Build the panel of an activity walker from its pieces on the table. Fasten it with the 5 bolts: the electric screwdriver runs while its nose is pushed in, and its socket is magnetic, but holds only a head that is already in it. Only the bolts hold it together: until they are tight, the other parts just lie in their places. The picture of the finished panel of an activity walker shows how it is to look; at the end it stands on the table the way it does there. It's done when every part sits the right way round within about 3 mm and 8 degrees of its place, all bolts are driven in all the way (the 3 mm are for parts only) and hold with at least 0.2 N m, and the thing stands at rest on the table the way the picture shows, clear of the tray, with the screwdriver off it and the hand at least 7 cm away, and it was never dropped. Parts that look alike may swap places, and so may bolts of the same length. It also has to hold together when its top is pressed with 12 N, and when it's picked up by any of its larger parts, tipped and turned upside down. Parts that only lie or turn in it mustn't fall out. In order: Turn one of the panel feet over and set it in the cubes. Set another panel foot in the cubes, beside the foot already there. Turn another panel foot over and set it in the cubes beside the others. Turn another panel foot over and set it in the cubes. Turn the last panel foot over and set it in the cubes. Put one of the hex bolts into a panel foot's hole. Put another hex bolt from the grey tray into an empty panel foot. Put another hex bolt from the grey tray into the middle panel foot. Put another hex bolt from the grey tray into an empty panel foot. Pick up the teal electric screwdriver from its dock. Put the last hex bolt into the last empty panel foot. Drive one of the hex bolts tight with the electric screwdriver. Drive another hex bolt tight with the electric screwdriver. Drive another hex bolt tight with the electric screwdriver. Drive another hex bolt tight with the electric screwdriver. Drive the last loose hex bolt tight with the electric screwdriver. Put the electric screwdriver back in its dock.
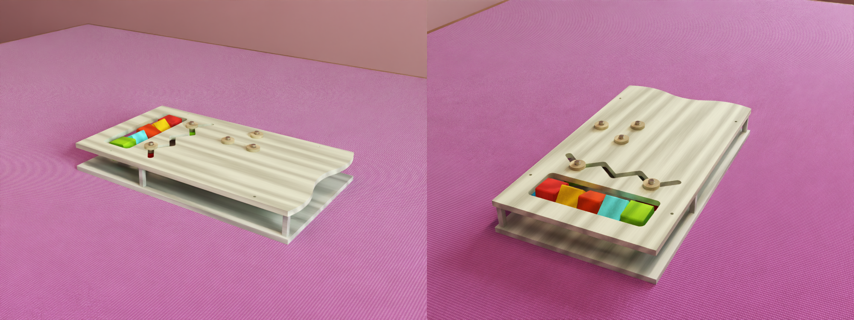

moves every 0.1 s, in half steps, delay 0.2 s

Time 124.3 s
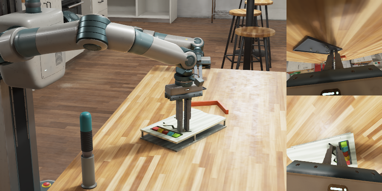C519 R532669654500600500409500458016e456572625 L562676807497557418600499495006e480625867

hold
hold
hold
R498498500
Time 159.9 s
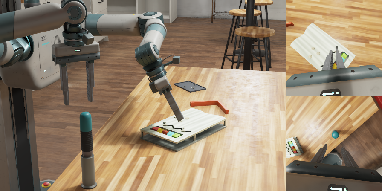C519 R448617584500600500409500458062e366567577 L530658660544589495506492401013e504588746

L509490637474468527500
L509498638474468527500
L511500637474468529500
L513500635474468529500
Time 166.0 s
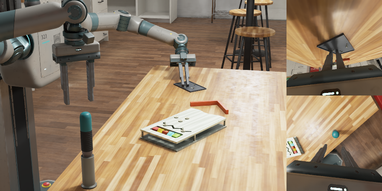C519 R448616585500600500409500458062e366566577 L546676812504564424600500506013e464607883

L498500500
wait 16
L498490500
L498466500
L499434494504502499500
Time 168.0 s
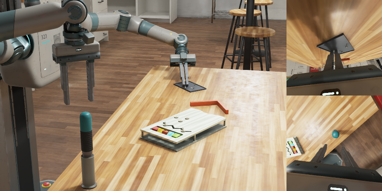C519 R448617585500600500409500458062e366566577 L546676812504564424600500506006e464607883

L498404481509504496500
L495392462518508491500
L492398439525512489500
L490414416531514486500
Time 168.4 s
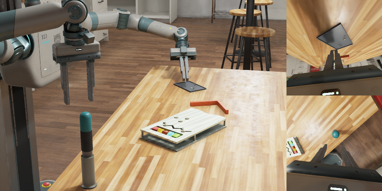C519 R448616585500600500409500458062e366566577 L546666811504567425600499504006e463605884

L487434395534516484500
L485454381534516484500e566490454
L485472374534516484500
L485484371536516485500
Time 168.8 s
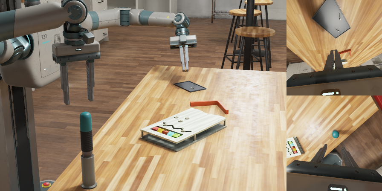C519 R448616585500600500409500458062e366566577 L545653797504578438599491496006e467602882

L484492370536516483500e596492418
L484492370536516483500
L481492374536516483500
L480490376536516483500
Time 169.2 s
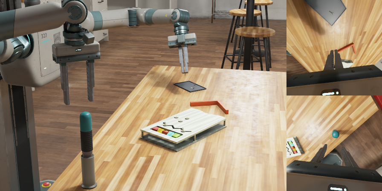C519 R448617585500600500409500458062e365566576 L542650775507589455597484484006e480601872

L480494376536514485500
L483498374536514485500
L485500372536514485500e588470340
L485502374536516483500
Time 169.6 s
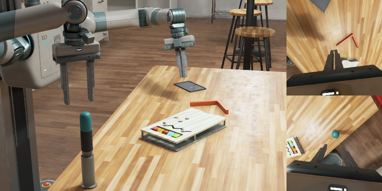C519 R448616585500600500409500458062e366567577 L539649754512595473594480472006e496598853

L483500374534516482500
L482500376534516482500
L482498376534516482500
L482498376536516483500
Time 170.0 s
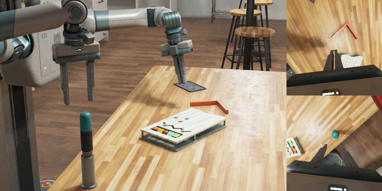C519 R448617584500600500409500458062e365566576 L537650733519598491589479459006e510593826

L481498374536516483500e510466302
L481500374536516483500
L483500374536516483500e475452301
L486502377534516482500
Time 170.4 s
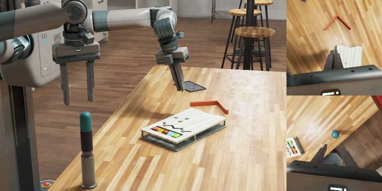C519 R448617584500600500409500458062e365566576 L534650712528595510583481447006e515588795

L486512377534516484500e446464303
L485528383531516486500e436480313
L487548393525512487500
L488564416517510489500
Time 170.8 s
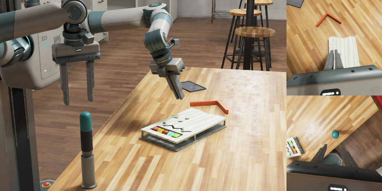C519 R448617584500600500409500458062e366567577 L532652691538589526576486437006e509582762

L492568447507506493500
L497558477
L499536496
hold
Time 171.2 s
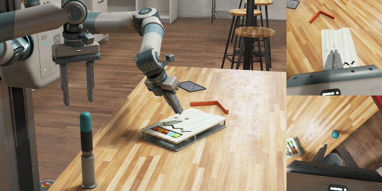C519 R448617584500600500409500458062e366566577 L530661677544583533572489432006e500584739

hold
hold
hold
hold
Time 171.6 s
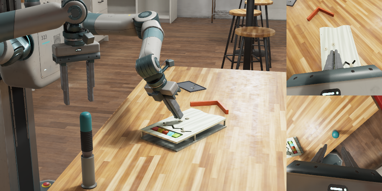C519 R448617584500600500409500458062e366566577 L530665677545583533572488431006e499587738

hold
hold
hold
L500498502
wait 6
L500502502
L500506500498498498500
L502510500
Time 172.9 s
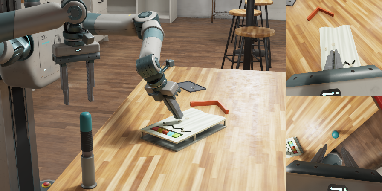C519 R448617584500600500409500458062e366566577 L530665677544583533572489431006e499587738

L502508500
L502506502
L499502506
L495502505
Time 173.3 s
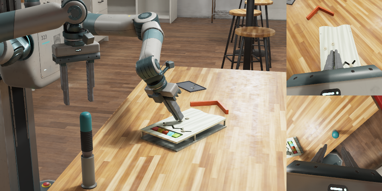C519 R448617584500600500409500458062e366566577 L530666677545583533572488432006e499588737

L493500503
L496500499
L498500498
L502500498
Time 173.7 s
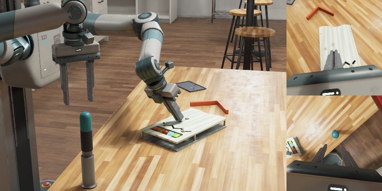C519 R448617584500600500409500458062e366566577 L530666677546583532572487432006e499588738

L504502501
hold
L499504506
hold
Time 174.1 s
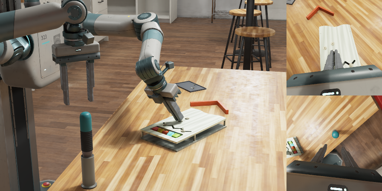C519 R448617584500600500409500458062e366566577 L530666676545583533572488432006e499588737

hold
hold
hold
hold
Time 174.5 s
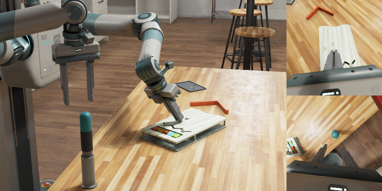C519 R448617584500600500409500458062e366566577 L530666676546583532572487432006e499588737

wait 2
L499502504
L502500502
L503500505
L503500507
L498500510
L492500509
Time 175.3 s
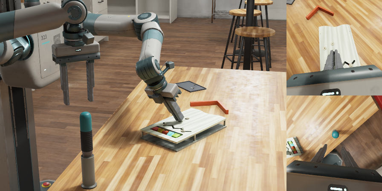C519 R448617584500600500409500458062e366566577 L530666676545583533572487432006e499588737

L491502504
L490502498
L493502496
L497502495
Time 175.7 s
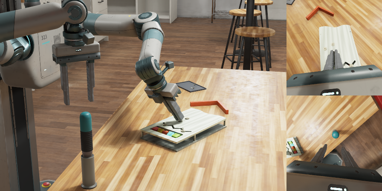C519 R448617584500600500409500458062e366566577 L530666677546583532572487432006e500588738

L502502498
L505502503498500502500
L503502507
L499502506
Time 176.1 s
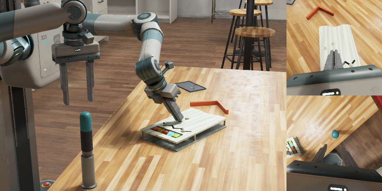C519 R448617584500600500409500458062e365566577 L530666676545583533572487432006e499588737

hold
L497504504
hold
hold
hold
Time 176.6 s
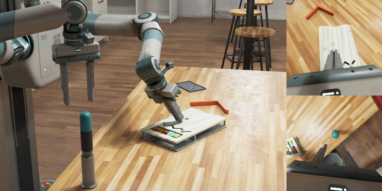C519 R448617584500600500409500458062e366566577 L530666676546583532572487432006e499588737

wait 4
L497502504
L497498504
L497494504
L497490504
L497488504
L497488504
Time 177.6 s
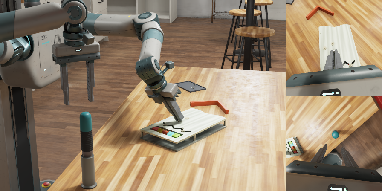C519 R448617584500600500409500458062e366566577 L530666676545583532572487432006e499588737

hold
hold
hold
hold
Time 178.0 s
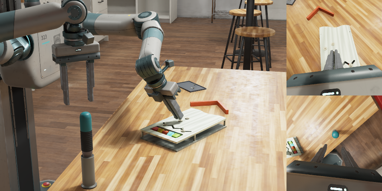C519 R448617584500600500409500458062e365566577 L530665677545583532572487432006e499587738

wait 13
L497502504501500504500
L497504504503500507500
L497508505
L497508504
L498504502
L500500498
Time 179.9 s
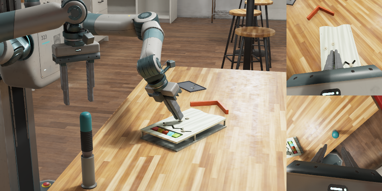C519 R448617584500600500409500458062e366566577 L530666677543584533573490432006e499588737

L502498498
L504500501
L501500504
hold
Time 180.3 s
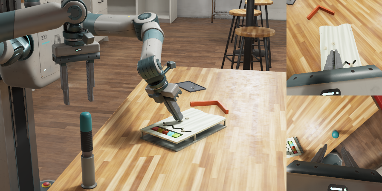C519 R448617584500600500409500458062e366566577 L530666677542584534573491432006e499589737

L497500505
L495500503
L497502504
L500502502
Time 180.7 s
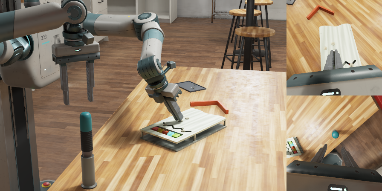C519 R448617584500600500409500458062e366566577 L530666677543584533573490432006e499589737

hold
hold
hold
hold
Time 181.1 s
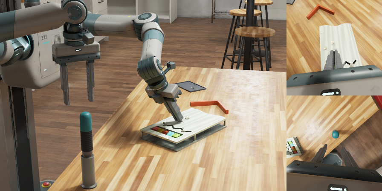C519 R448617584500600500409500458062e366566577 L530667677542584533573490432006e499589737

hold
hold
hold
hold
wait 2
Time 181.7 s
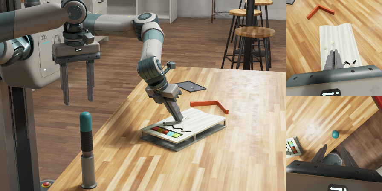C519 R448617584500600500409500458062e366566577 L530667677542584533573490432006e499589737

hold
hold
hold
hold
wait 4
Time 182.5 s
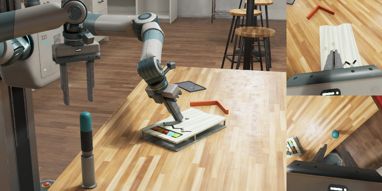C519 R448617584500600500409500458062e366566577 L530667677542584533573490432006e499589737

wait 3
L500502502
L500504502
L500506502
L500504502500500500515
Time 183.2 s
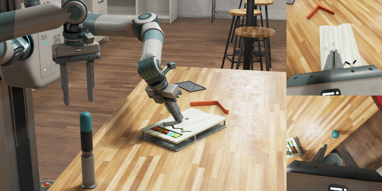C519 R448617584500600500409500458062e366566577 L530667677542584533573490432006e499589737

L500502502500500500507
hold
hold
L500498502
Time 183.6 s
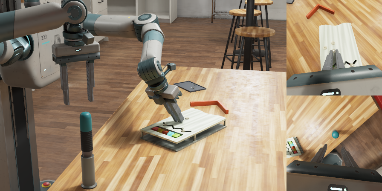C519 R448617584500600500409500458062e366566577 L530668677542584534573491432013e499590737

L499480506
L500454510
L505430538500494500500
L510420571500484502500e521444549
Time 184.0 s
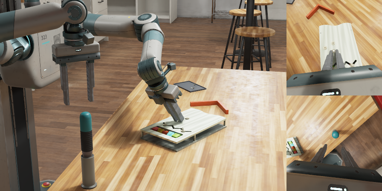C519 R448617584500600500409500458062e366566577 L530667677542584534573491432013e499589737

L517432606502472502500e523434566
L521452629504462503511e524440572
L525474640505456503500
L526488644505452505500e525472577
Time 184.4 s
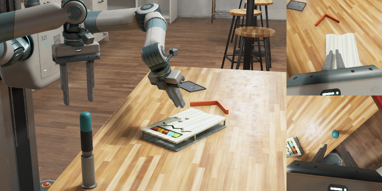C519 R448617584500600500409500458062e366567577 L532655688539584537579491439013e502580745

L525496646505452505500e521470576
L523500646505452505500
L522498645505454503500
L520500643505454503500
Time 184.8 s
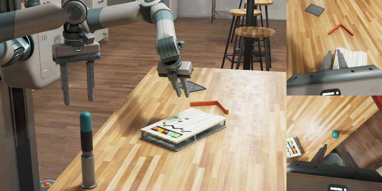C519 R448617584500600500409500458062e366567577 L537654711525584548592494461024e507573758

L523498646505454503500
L525498646505452503500e517504589
L526498644505452503500
L523498639505454503500
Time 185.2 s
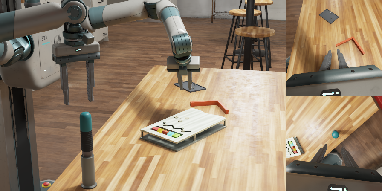C519 R448617584500600500409500458062e365567577 L541654735510583555599497487024e510572774

L522500635505454503500
L522502635505454503500
L521502637505454503500
L521502637505454503500
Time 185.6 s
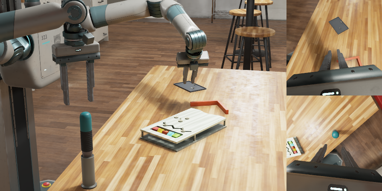C519 R448617584500600500409500458062e365567577 L545654758493581558599499514024e512573789

L521502639505454503500
L521502637505454503500
L522510635505456503500e497526556
L522520633505456503500
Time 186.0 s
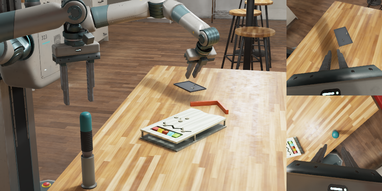C519 R448617584500600500409500458062e365567577 L549654780476579556592500539024e512576803

L520544620505460503500
L516570603504468503500
L510584573502480500500
L504582542502490500500
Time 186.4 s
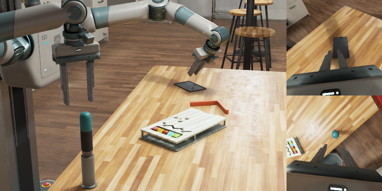C519 R448617584500600500409500458062e365567577 L553659801461577550579500561024e512581813

L501558516
L499532506
L498510502500500498500
hold
